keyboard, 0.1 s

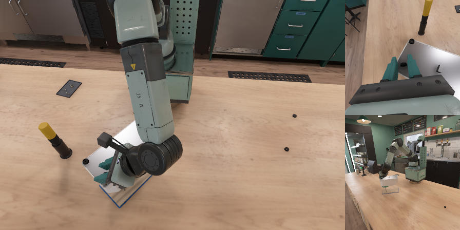R -185 536 227, -73 68 9, 11 -1 99, 28. Camera 756, 1 78 63, 100 -1 0

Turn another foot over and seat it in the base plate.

> a1 l4
